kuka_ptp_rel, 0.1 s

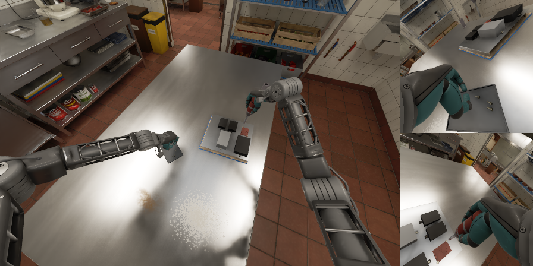R joints 50 26 -25 77 38 -81 6, 695 -262 962, -4 1 -100, 98 20 -4, 27, tips 15 24 124, 24 65 125, 6 66 125, -10 44 56. L joints 84 45 -115 96 60 -27 32, 563 154 796, 0 0 -100, -79 61 0, 0, tips 17 -36 106, 18 -58 107, 6 -44 70, -10 -41 65. Torso joints 330. Base. Head 0 58. Camera 228 0 1479, 52 0 -85, 0 -100 0

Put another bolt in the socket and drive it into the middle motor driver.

R: GRIP(11.9)
L: PTP_REL {A1 -1.65, A2 0.26, A3 2.04, A4 1.17, A5 -4.79, A6 -3.60, A7 6.73}
L: GRIP(0.8)
